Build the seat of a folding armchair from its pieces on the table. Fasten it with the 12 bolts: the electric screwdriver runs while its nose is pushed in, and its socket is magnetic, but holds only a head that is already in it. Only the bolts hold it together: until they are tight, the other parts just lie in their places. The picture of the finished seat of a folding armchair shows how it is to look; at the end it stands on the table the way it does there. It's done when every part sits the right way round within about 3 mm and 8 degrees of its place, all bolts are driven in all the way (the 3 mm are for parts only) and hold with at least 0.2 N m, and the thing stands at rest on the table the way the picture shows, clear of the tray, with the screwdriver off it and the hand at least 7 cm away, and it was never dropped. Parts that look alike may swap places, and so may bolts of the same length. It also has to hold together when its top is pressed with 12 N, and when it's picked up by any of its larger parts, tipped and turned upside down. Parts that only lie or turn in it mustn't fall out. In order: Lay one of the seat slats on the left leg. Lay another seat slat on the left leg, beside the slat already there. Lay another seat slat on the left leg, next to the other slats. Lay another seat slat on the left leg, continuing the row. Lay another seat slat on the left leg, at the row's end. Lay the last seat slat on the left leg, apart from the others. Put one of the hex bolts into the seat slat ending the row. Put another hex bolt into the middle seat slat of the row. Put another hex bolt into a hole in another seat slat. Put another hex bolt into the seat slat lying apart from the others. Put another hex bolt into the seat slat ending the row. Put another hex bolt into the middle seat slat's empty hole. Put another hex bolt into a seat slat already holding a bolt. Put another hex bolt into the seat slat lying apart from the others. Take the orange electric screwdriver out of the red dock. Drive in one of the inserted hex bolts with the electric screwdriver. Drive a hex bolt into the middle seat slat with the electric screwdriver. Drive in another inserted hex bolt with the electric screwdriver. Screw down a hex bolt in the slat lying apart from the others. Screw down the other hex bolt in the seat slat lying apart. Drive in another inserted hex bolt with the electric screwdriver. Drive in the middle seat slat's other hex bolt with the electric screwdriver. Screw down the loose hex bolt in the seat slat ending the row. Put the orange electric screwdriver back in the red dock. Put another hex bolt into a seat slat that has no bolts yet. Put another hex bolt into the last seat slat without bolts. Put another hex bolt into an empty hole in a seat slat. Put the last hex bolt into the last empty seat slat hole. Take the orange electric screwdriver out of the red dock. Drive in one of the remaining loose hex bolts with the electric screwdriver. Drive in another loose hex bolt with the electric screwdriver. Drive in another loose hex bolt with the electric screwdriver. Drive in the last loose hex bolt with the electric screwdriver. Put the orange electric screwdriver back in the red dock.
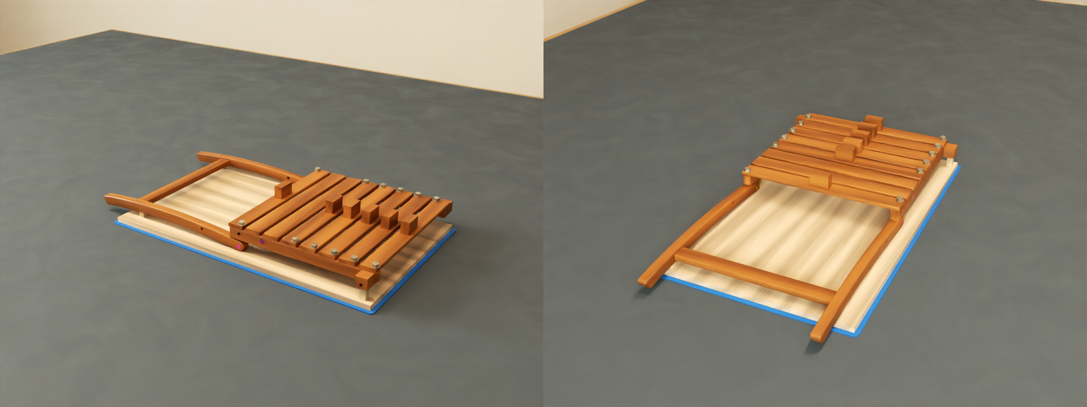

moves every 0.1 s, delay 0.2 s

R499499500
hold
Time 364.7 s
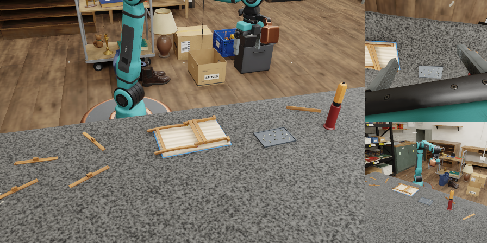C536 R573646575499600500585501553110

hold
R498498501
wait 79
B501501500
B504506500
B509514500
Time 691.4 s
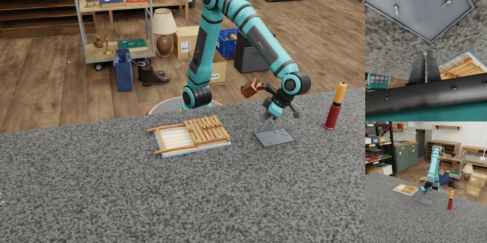C536 R579703524464592515461499408006

R450493517486521479500
R449495516485522480500
R449496516483522481500
R448497514482522483500
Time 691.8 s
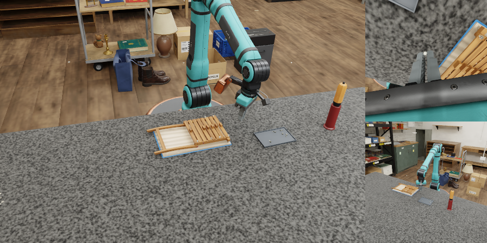C536 R561701530495600504436500423006

R448498513480522484500
R447498512480522486500
R447497513479522487500
R447497513478522489500
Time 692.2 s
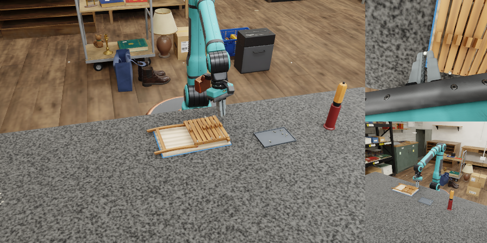C536 R541701535515596478417500444006

R447498514477522491500
R457505511482517495500
R471514508488511497500
R486515503495505499500
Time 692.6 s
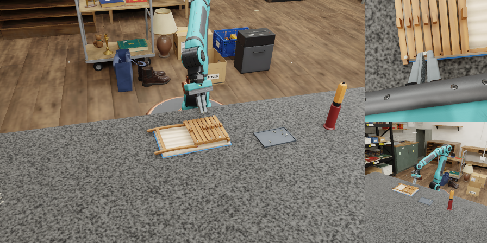C536 R524700539518585451406500466006

hold
hold
R500499501
hold
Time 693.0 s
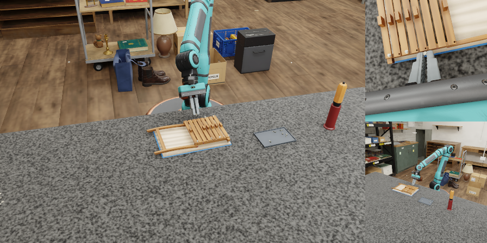C536 R519704540516581444404500473006

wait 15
R500500498
R501502492
R502503490
R501503492
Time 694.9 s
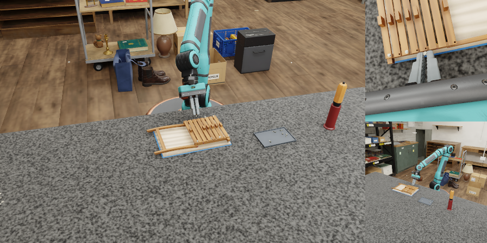C536 R519705540516581444404500473006

R501502497
R500501499
hold
R500500501
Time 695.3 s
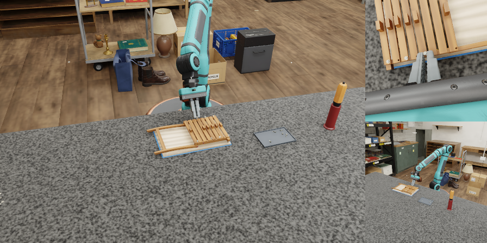C536 R520706537516581444404500473006

R500500502
R499500502
R498500501
R499500500
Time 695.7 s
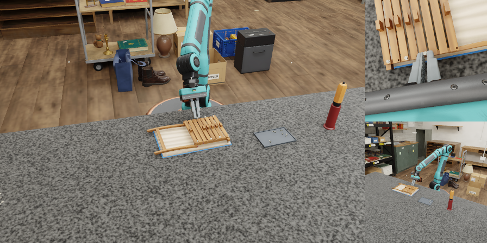C536 R520706537516581444404500473006

R500500499
R501500500
R501500501
R500500502
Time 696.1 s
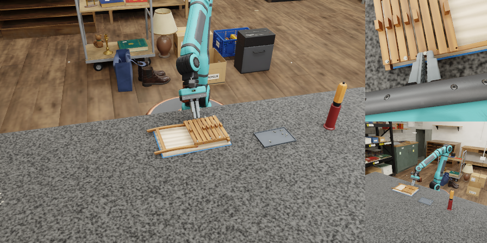C536 R520707537516581444404500473006

R499500501
hold
hold
hold
